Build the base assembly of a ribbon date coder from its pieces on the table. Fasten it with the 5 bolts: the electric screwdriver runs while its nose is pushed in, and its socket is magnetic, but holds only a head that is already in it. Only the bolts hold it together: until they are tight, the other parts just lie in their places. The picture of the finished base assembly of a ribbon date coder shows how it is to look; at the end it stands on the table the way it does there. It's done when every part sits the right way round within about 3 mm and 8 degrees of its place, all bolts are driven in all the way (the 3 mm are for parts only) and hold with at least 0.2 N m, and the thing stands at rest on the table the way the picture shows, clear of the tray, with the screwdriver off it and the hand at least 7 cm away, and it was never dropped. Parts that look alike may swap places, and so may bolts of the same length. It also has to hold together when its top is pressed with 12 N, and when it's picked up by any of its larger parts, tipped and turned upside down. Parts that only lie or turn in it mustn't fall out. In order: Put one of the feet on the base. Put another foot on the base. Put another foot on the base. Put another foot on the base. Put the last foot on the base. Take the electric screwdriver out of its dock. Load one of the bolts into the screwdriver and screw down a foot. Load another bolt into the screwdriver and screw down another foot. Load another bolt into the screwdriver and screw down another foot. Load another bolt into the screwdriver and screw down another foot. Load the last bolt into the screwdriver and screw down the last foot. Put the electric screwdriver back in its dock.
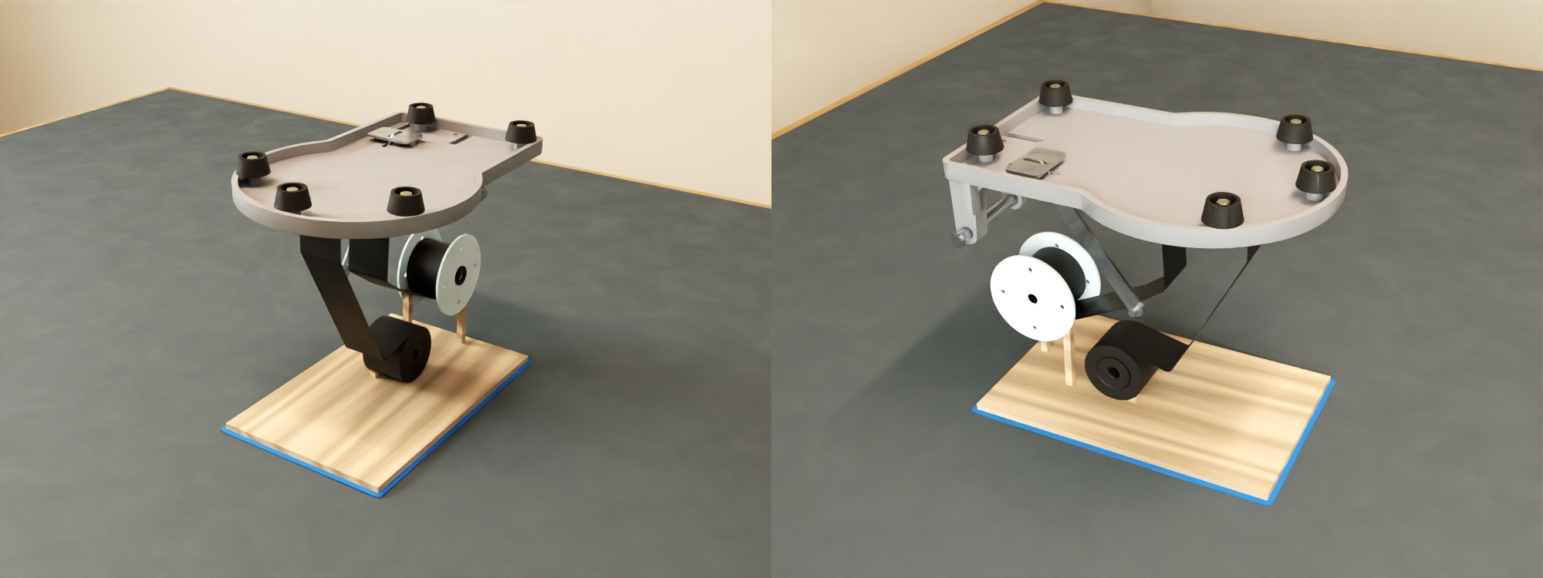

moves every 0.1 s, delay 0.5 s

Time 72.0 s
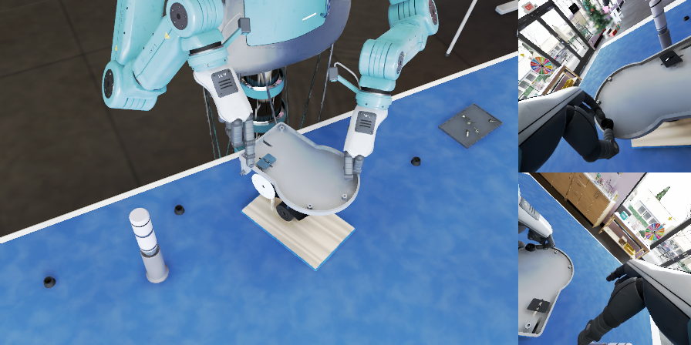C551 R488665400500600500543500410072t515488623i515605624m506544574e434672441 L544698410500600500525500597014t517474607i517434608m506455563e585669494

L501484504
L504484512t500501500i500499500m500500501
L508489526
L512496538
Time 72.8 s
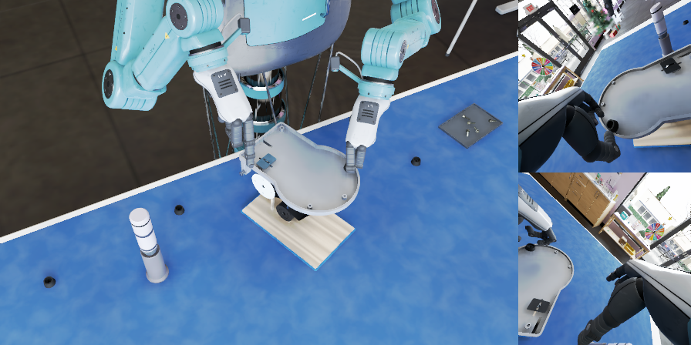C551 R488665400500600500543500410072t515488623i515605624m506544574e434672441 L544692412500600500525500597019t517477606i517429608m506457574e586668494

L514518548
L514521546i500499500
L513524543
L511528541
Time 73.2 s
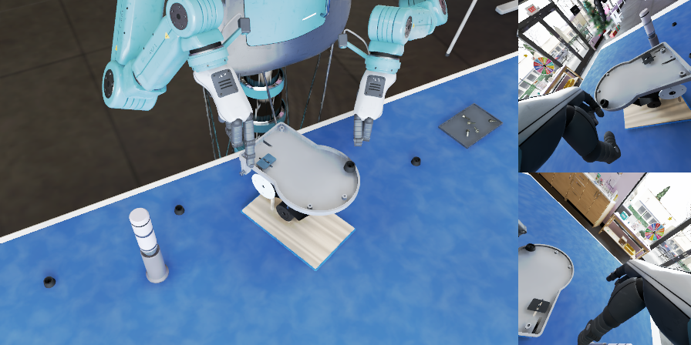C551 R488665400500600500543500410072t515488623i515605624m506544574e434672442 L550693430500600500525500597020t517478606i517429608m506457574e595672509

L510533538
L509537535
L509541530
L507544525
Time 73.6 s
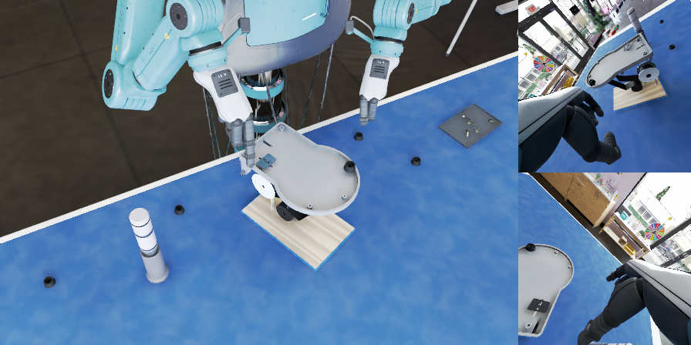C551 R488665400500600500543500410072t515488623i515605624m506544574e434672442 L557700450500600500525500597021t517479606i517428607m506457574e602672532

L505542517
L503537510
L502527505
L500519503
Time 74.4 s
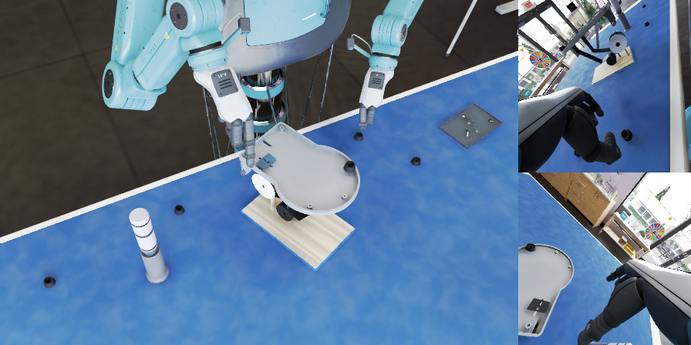C551 R488665400500600500543500410072t515488623i515605624m506544574e434672442 L564731474500600500525500597021t517479606i517428608m506457574e604665560

hold
hold
hold
hold
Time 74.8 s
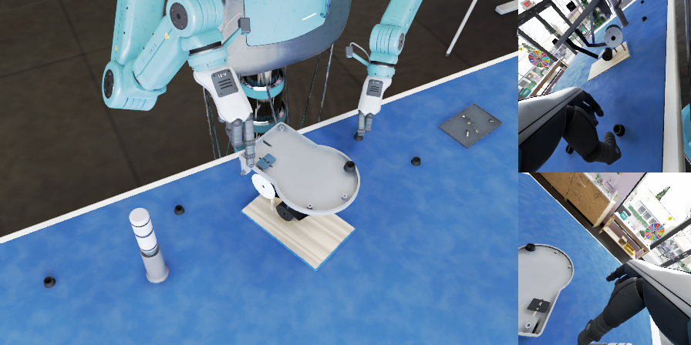C551 R488665400500600500543500410072t515488623i515605624m506544574e434672441 L564736475500600500525500597021t517479606i517428608m506457574e603666560

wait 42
L500505500
L499511499
L499516499
L498517499
L499516500
L499513500
L500510500
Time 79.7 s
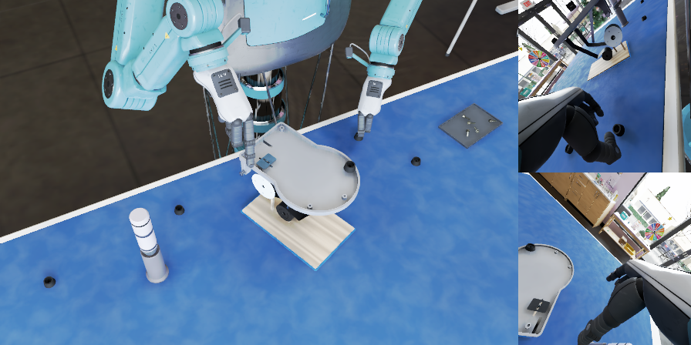C551 R488665400500600500543500410072t515488623i515605624m506544574e434672441 L564737475500600500525500597021t517479606i517428608m506457574e603666560

L500509500
L500506500
hold
hold
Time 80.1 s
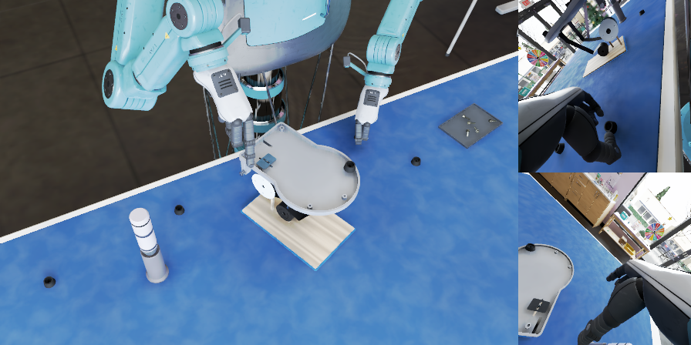C551 R488665400500600500543500410072t515488623i515605624m506544574e434672441 L564744474500600500525500597021t517479606i517428608m506457574e600669559

Lt500498500i500502500
Lt500495500i500505500
hold
Li501505500
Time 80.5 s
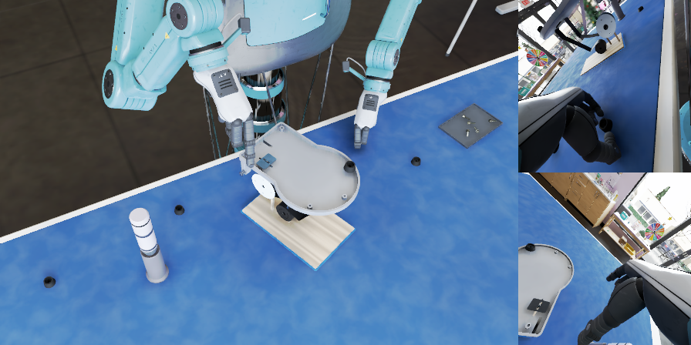C551 R488665400500600500543500410072t515488623i515605624m506544574e434672441 L564747474500600500525500597021t517479606i517428608m506457574e599670558

Li501505500
Lt501498500i501505500
Lt501498500i501505500
Lt500497500i500505500
Lt500497500i500505500
Lt500500499i500501499
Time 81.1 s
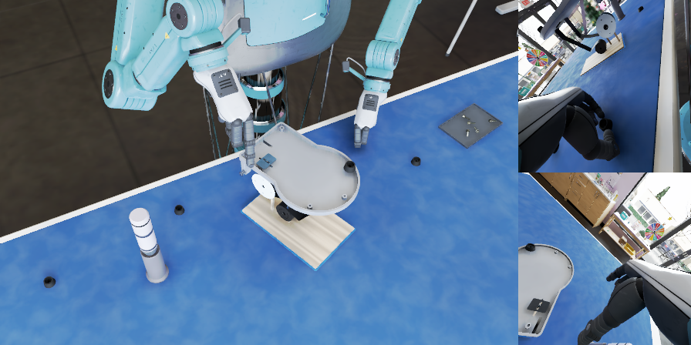C551 R488665400500600500543500410072t515488623i515605624m506544574e434672441 L564747474500600500525500597014t517474606i517432608m506457574e599670558

Lt500498499i500503498m500500499
Lt500495498i501505497m500500497
hold
Li501506497m500500497
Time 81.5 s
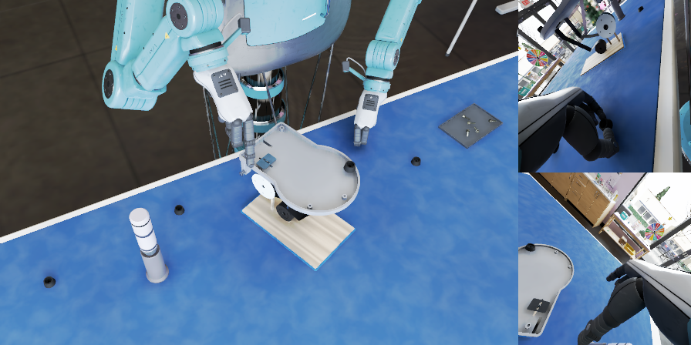C551 R488665400500600500543500410072t515488623i515605624m506544574e434672441 L564747474500600500525500597009t517472607i518438608m506457574e599670558

Lm500500497
Lt500496497m500500497
Lm500500497
Lm500500497
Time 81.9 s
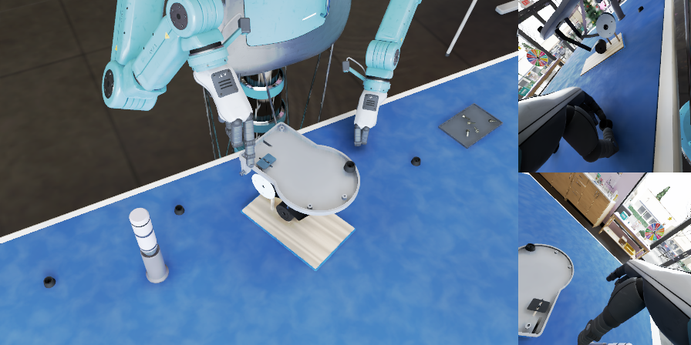C551 R488665400500600500543500410072t515488623i515605624m506544574e434672441 L564747474500600500525500597009t517471607i518438608m506457573e599670558

Lm500500497
Lm500500497
Lm500500497
Lm500499498
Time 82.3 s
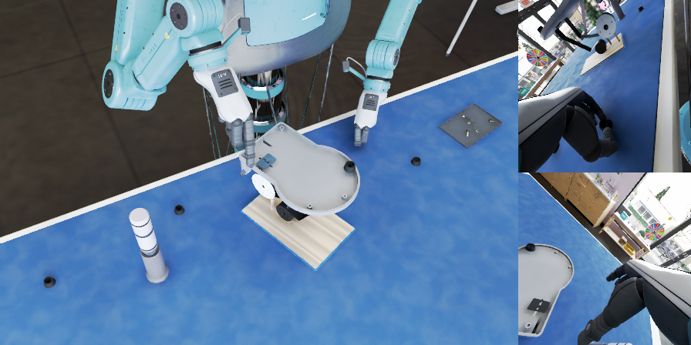C551 R488665400500600500543500410072t515488623i515605624m506544574e434672442 L564747474500600500525500597008t517471607i518438608m506457569e599670558

hold
Lm500499499
Lm500499499
hold
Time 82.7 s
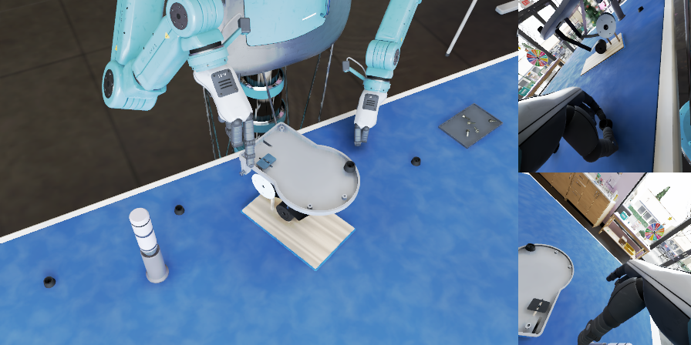C551 R488665400500600500543500410072t515488623i515605624m506544574e434672442 L564747474500600500525500597008t518471607i518437608m506457566e599670558

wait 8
L500499500
L500493500
L500486500
L499478499
L496472497500501500500
L489465492500503500500
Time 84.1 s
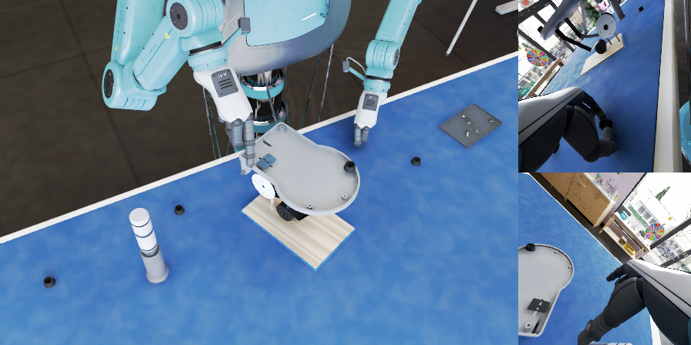C551 R488665400500600500543500410072t515488623i515605624m506544574e434672441 L564747474500600500525500597009t518471607i518437608m506455563e599670558

L483460488500505500500
L478459485500506500500
L475461482500507500500e502508473
L473463479501508500500t499497498
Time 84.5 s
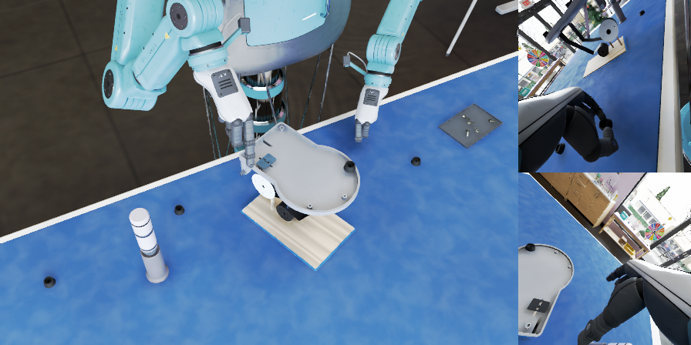C551 R488665400500600500543500410072t515488623i515605624m506544574e434672441 L563741474500600500525500597009t518470607i518437608m506455563e600668559

L471464478501509500500
L469466478500509501500
L469467477500509500500
L468467476500509500500
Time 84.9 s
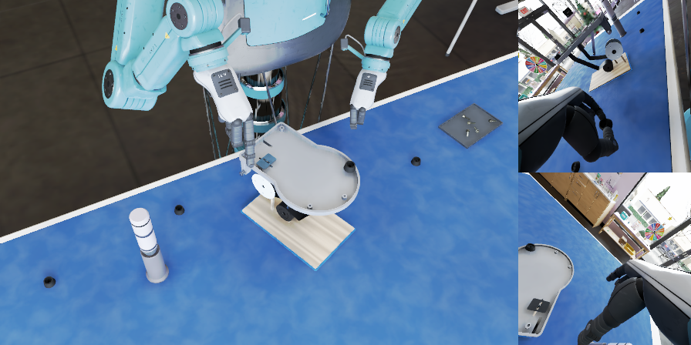C551 R488665400500600500543500410072t515488623i515605624m506544574e434672441 L557725470500600500531500595009t518470607i518437608m506455563e602669555

L467467474500509500500
L466470474500510501500
L465472475500510501500
L464476475500510500500
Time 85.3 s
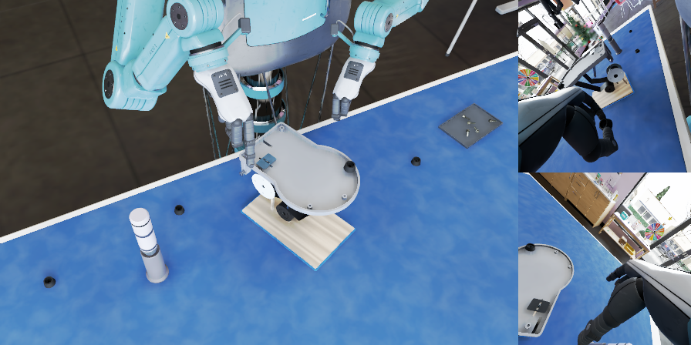C551 R488665400500600500543500410072t515488623i515605624m506544574e434672441 L546712462500600500541500591009t517470607i518438608m506455563e599674539

L464480474500510500500
L466491475500510500500
L472501479500508501500
L483509487500505501500
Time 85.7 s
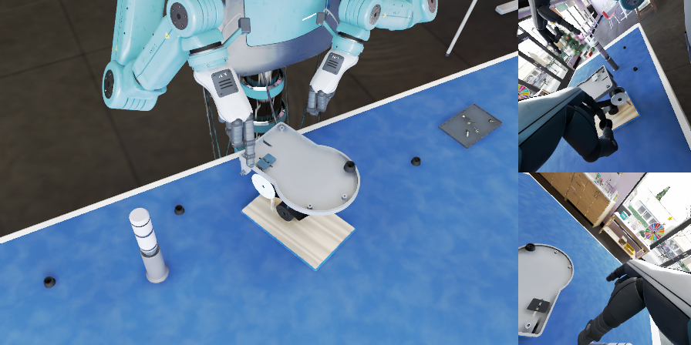C551 R488665400500600500543500410072t515488623i515605624m506544574e434672441 L530697451500600500555500584009t517470607i518438608m506455563e591677518

L492512494
L498509498499501500500i501507496
hold
hold
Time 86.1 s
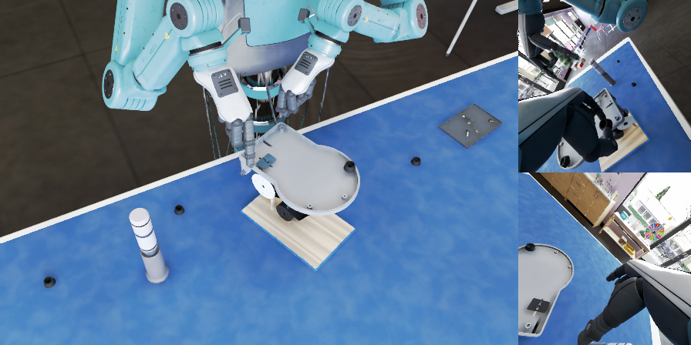C551 R488665400500600500543500410072t515488623i515605624m506544574e434672441 L517689442500600501565499576009t517470607i518438608m506455563e580674499

hold
hold
hold
hold
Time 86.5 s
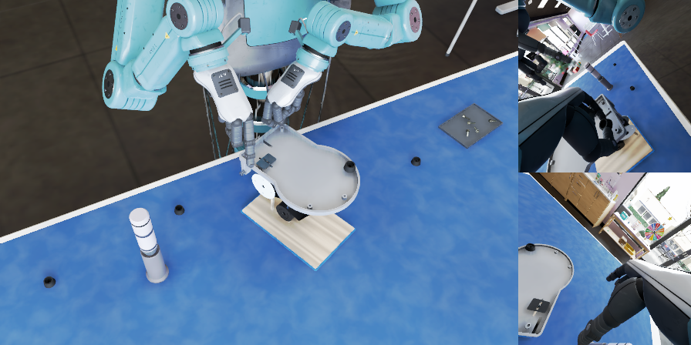C551 R488665400500600500543500410072t515488623i515605624m506544574e434672441 L510692437500600501570499571009t517470607i518438608m506455563e577673497

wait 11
L500502501
L500505501i501506497
L500506501
L500506500i501507497
L500506500
L500506501
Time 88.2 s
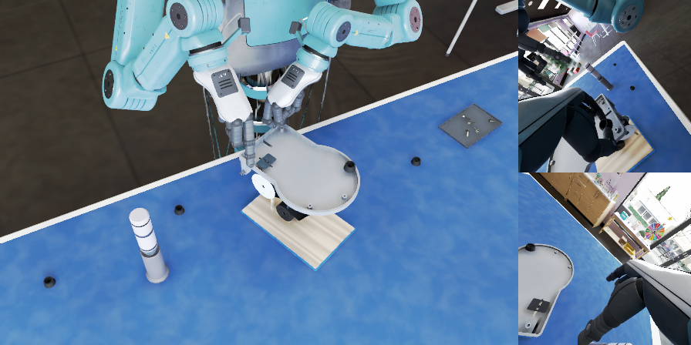C551 R488665400500600500543500410072t515488623i515605624m506544574e434672441 L510693437500600500570500571009t517470607i518438608m506455563e577673497

L500506501
L500506501
L500505501
L501504500
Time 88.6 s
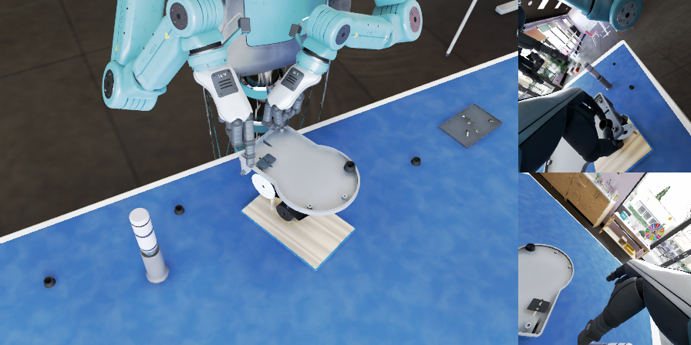C551 R488665400500600500543500410072t515488623i515605624m506544574e434672441 L510695437500600500570500571009t517470607i518438608m506455563e577674498

L501503500
L500502500
L500502500
L500503500
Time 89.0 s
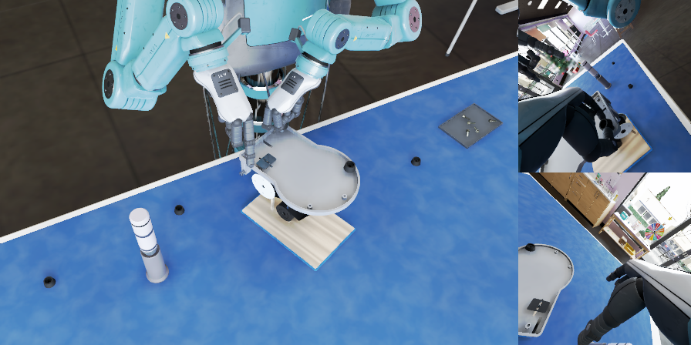C551 R488665400500600500543500410072t515488623i515605624m506544574e434672441 L510697437500600500570500571009t517470607i518438608m506455563e577675500

L500503500
L500500500
hold
hold
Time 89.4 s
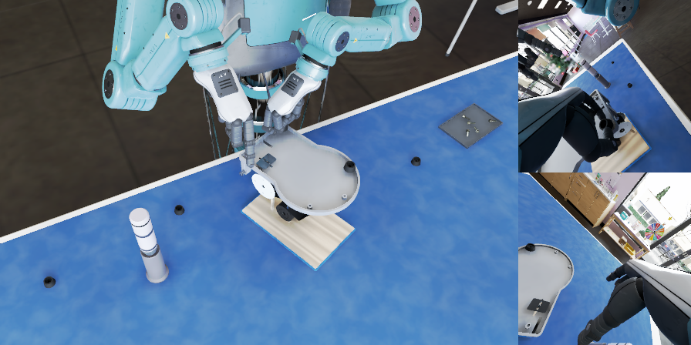C551 R488665400500600500543500410072t515488623i515605624m506544574e434672441 L510699437500600500570500571009t517470607i518438608m506455563e578675500

hold
hold
hold
hold
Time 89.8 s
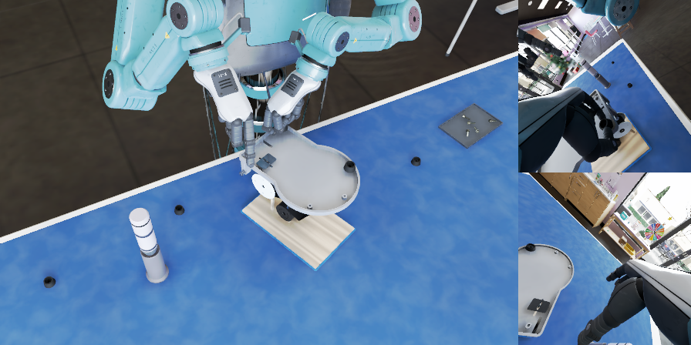C551 R488665400500600500543500410072t515488623i515605624m506544574e434672441 L510699437500600500570500571009t517470607i518438608m506455563e578675500

hold
hold
hold
hold
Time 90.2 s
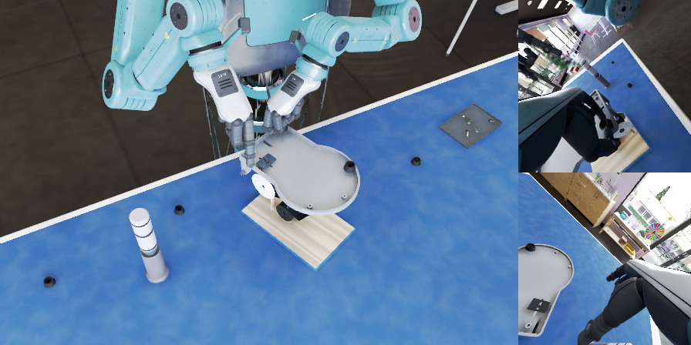C551 R488665400500600500543500410072t515488623i515605624m506544574e434672441 L510699437500600500570500571009t517470607i518438608m506455563e578675500

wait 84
Lt500498499i501505498
Lt500499499i500502499
Lt500501500i500499500
Lt500502500
Lt500503500i500498500
Lt500503500i500497500
Lt499506500i499493499m500501502
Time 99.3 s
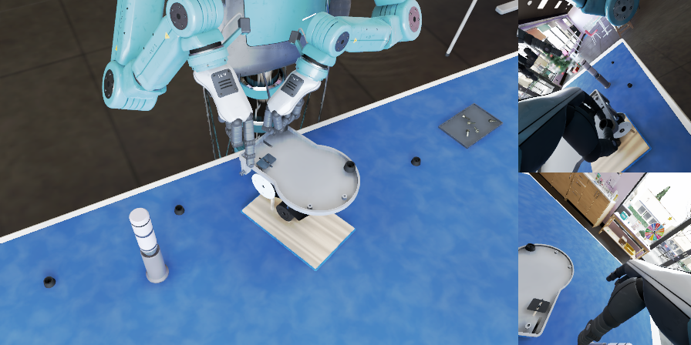C551 R488665400500600500543500410072t515488623i515605624m506544574e434672441 L510699437500600500570500571009t517470607i518438608m506455563e578675500

Lt500504500m500501506
Lm500502507
Lm500501507
L500499500m500500506
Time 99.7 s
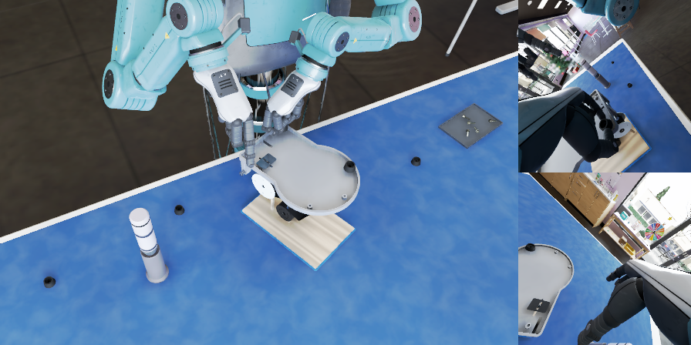C551 R488665400500600500543500410072t515488623i515605624m506544574e434672441 L510699437500600500570500571012t517473607i518436608m506455563e578675500

L500493500
L500487500
L504483501
L510482503m500500501
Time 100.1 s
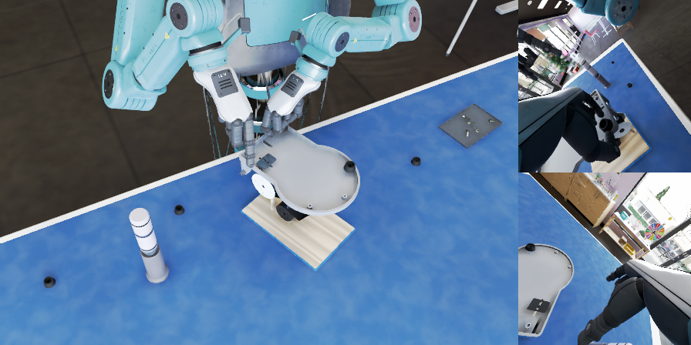C551 R488665400500600500543500410072t515488623i515605624m506544574e434672441 L510699437500600500570500571018t517477607i517430607m506457569e578675500

L523484509
L536487514i500499500
L545494516
L548501516
